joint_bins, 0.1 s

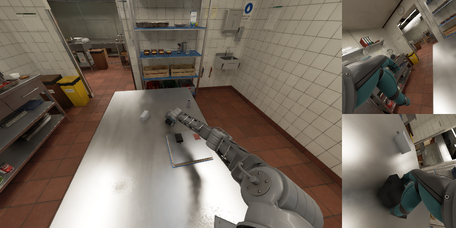R joints 29 51 -16 49 33 -38 -16, 574 -741 784, -5 -50 -87, 100 -9 0, 66, tips 15 7 124, 24 88 125, 6 88 125, -10 43 56. L joints 25 40 -5 126 44 -70 13, 567 241 1106, 46 -17 -87, -82 30 -50, 82, tips 15 2 124, 24 -95 125, 7 -95 125, -10 -40 66. Torso joints 326. Base. Head -60 40. Camera 202 -73 1500, 38 -66 -65, -87 -49 0

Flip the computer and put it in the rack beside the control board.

126 132 130 137 129 121 130 137 128 127 129 128 128 128 128 128 128 128 128 128 128 128 128 128 128 128 128 218 128 128 128 128 128 128 128 128 128 128 128 128 128 128 128 128 128 128
